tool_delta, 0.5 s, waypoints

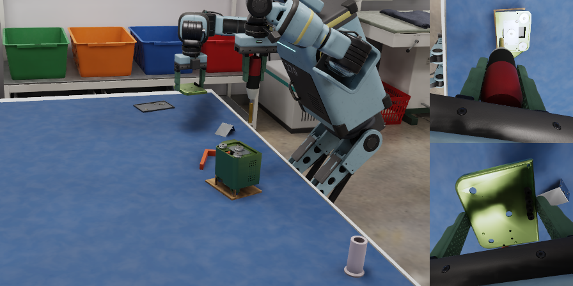R -62 629 2122, -1 100 0, 87 1 49, 88. L 133 453 1657, 0 100 0, -95 0 -30, 37. Base. Camera 807, 2 37 93, 100 -5 0

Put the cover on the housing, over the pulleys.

R494504487500500491490 L500500499500500500463
